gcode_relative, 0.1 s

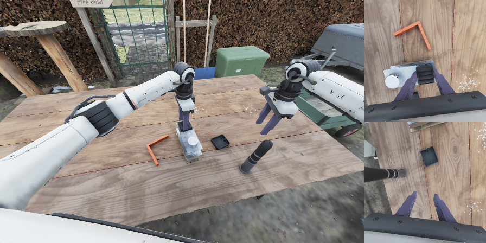R 570 -290 158, 0 0 -100, 100 5 0, 56. L 562 72 131, 1 0 -100, 90 44 1, 56. Base. Head 9 47. Camera 149 12 589, 67 11 -73, 16 -99 0

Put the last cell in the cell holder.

T2 G91 G1 X1.3 Y-3.4 Z0.6 A-1.2 B-0.7 C0.0 S16.1
